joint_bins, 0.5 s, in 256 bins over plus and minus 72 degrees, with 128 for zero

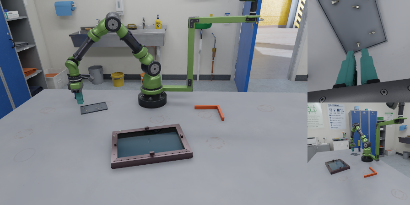R joints 53 31 -26 107 5 53 -29, 116 -392 53, 0 0 -100, 96 27 0, 13. Camera 1145 189 581, -88 -14 -45, -14 99 -4

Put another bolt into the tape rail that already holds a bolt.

128 128 129 132 130 123 128 35
